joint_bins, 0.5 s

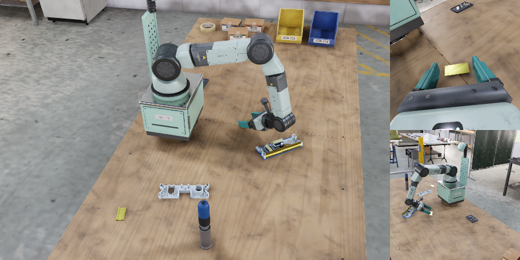R joints -11 74 -11 92 42 79 1, 311 96 38, -74 48 -47, 54 84 0, 79. Camera 523 -1309 1183, -24 72 -65, 96 27 -5

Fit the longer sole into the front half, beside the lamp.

128 131 128 126 128 128 128 214
